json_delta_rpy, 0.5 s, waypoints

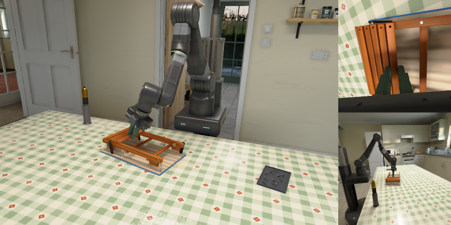R 511 -206 76, -11 -43 -90, 21 87 -44, 13. Base. Camera 1383 274 504, -90 -32 -31, -34 94 3

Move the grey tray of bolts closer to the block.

{"arm": {"position": {"x": 1.1, "y": 1.5, "z": 6.2}, "grip": 0.25}, "base": {"forward": 0.0, "left": -0.1, "turn_left": 0.0}}
